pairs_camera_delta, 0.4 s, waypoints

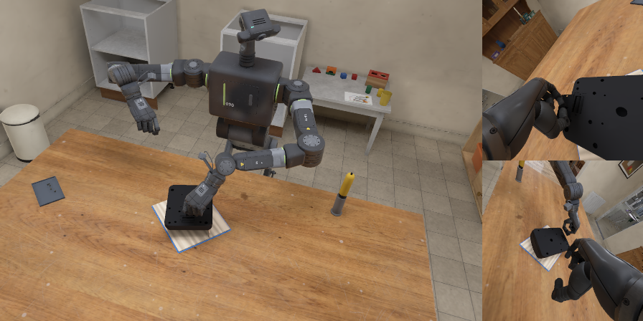R -349 -111 1383, -7 76 64, 69 50 -52, 31, tips 16 16 107, 16 78 108, 6 44 74, -10 40 66, -22 39 60. L -167 189 1306, -13 76 63, 73 -35 58, 0, tips 18 -36 106, 19 -54 108, 7 -45 63, -10 -43 56, -22 -42 51. Base. Camera 1126, 7 -76 -65

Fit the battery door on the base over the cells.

R: position x=+1 y=+0 z=+0 rotation rx=+0.0 ry=+0.0 rz=+0.0 grip=+1 thumb thumb_x=+0 thumb_y=+0 thumb_z=+0 index index_x=+0 index_y=+0 index_z=+0 middle middle_x=+0 middle_y=+0 middle_z=+0 ring ring_x=+0 ring_y=+0 ring_z=+0 little little_x=+0 little_y=+0 little_z=+0 | L: position x=-30 y=+23 z=+25 rotation rx=-3.1 ry=+2.2 rz=+4.9 thumb thumb_x=+1 thumb_y=-4 thumb_z=-1 index index_x=+0 index_y=+4 index_z=-2 middle middle_x=+0 middle_y=+0 middle_z=+0 ring ring_x=+0 ring_y=+0 ring_z=+0 little little_x=+0 little_y=+0 little_z=+0
